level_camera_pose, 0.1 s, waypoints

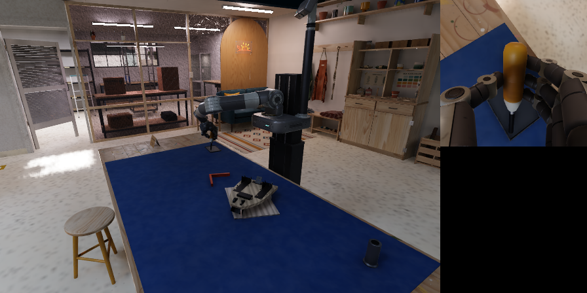R -84 590 1962, 27 81 51, 96 -20 -19, 28, tips 0 -26 175, 30 25 178, 0 25 178, -30 26 178. Base. Camera 690, -1 33 94, 100 2 0
R479648740527581551596480481028t500500500i500500500m500500500r500500500 B500500500

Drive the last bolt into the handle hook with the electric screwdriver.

R479647741527581551596480481013t500522491i500488496m500488497r500487496
